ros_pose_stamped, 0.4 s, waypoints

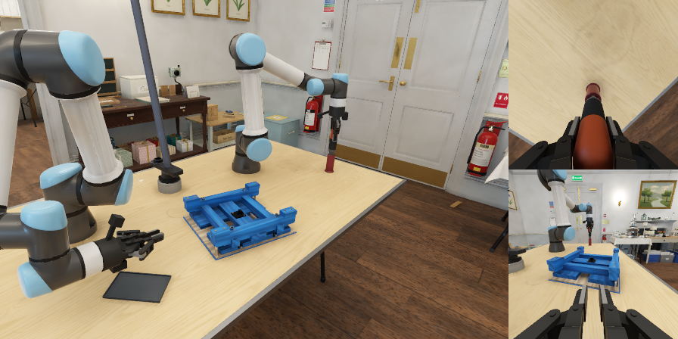R 424 -326 115, -1 100 -10, 100 0 0, 16. L 376 719 193, 2 2 -100, -64 77 0, 36. Camera 1106 -685 624, -62 69 -38, 73 68 4
right_pose: {position: {x: 0.4240, y: -0.3259, z: 0.1150}, orientation: {x: -0.523, y: -0.524, z: -0.473, w: 0.478}}
right_gripper: {position: 0.0160}
left_pose: {position: {x: 0.3757, y: 0.7190, z: 0.1934}, orientation: {x: -0.342, y: 0.940, z: 0.006, w: 0.013}}
left_gripper: {position: 0.0362}

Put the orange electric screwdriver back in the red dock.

right_pose: {position: {x: 0.4243, y: -0.3261, z: 0.1153}, orientation: {x: -0.523, y: -0.523, z: -0.474, w: 0.478}}
left_pose: {position: {x: 0.3761, y: 0.7182, z: 0.1885}, orientation: {x: -0.342, y: 0.940, z: 0.002, w: 0.013}}
left_gripper: {position: 0.0009}
